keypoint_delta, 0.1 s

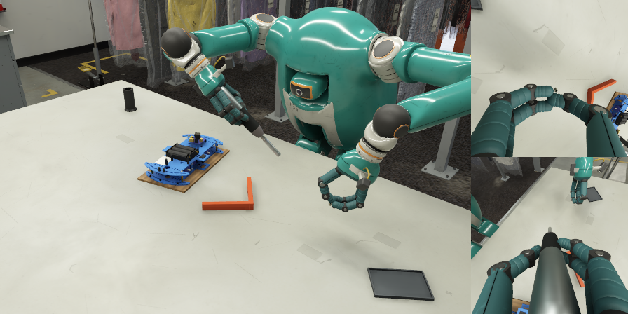R 14 422 995, 67 73 -16, -24 1 -97, 21, tips 0 -19 145, 12 20 147, -12 18 146. L 220 569 817, -40 91 9, -90 -40 16, 0, tips 0 5 129, 12 -3 130, -12 -2 130. Base. Camera 651, 0 48 88, 100 0 0

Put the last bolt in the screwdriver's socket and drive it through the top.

R508511469513480479520479508t500527487i500477491m500479491 L496496523487493506484495500t500496498i500504498m500502499
